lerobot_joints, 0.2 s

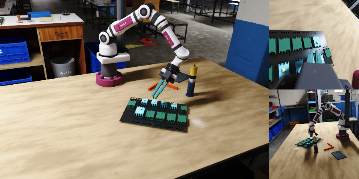R joints -35 50 88 -64 80 86, 408 106 89, 14 -66 -74, -78 -53 33, 6. Camera 1222 -380 621, -80 37 -47, 41 91 2
{"j1.pos": -35.2, "j2.pos": 50.4, "j3.pos": 87.8, "j4.pos": -64.4, "j5.pos": 80.4, "j6.pos": 86.5, "grip.pos": 8}

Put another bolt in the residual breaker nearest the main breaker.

{"j1.pos": -34.1, "j2.pos": 52.7, "j3.pos": 85.8, "j4.pos": -65.6, "j5.pos": 82.3, "j6.pos": 101.9, "grip.pos": 0}
